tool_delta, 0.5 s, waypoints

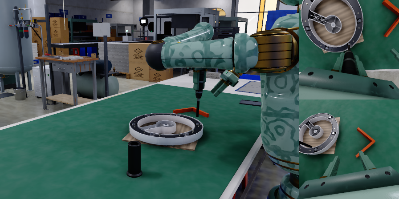R 320 280 1242, -64 77 3, 5 0 100, 60. L 206 214 1059, 0 100 1, 74 0 67, 29. Base. Camera 417, 0 25 97, 100 -1 0

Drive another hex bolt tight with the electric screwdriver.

R500500500500500500500 L476479498500499500490
